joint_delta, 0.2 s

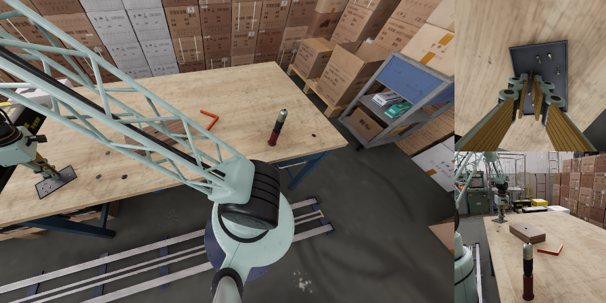R joints -16 47 93 14 33 123, 873 292 28, 10 17 -98, -88 47 0, 11. Torso joints 9. Base. Camera 16 148 668, 29 -49 -82, -86 -51 0

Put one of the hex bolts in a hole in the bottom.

R500501500500498500497 B500500500
